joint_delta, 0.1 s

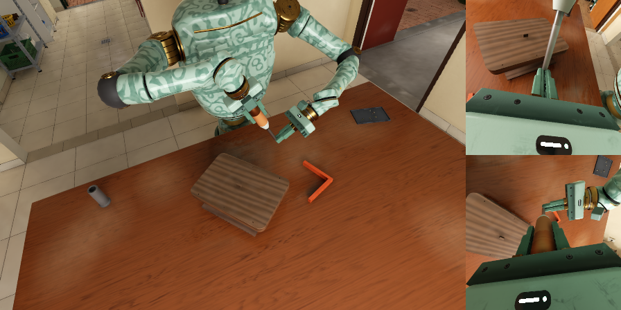R joints 108 37 -90 115 129 -80 99, 421 -46 311, 0 42 -91, 0 91 42, 34. L joints 53 45 -64 111 113 -52 145, 422 30 169, 0 -87 -50, -100 0 0, 2. Torso joints 318. Base. Camera 988 -295 840, -64 17 -75, 37 92 -11

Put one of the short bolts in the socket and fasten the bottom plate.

R500500501500501500500490 L500499500498501499498515 B500500500
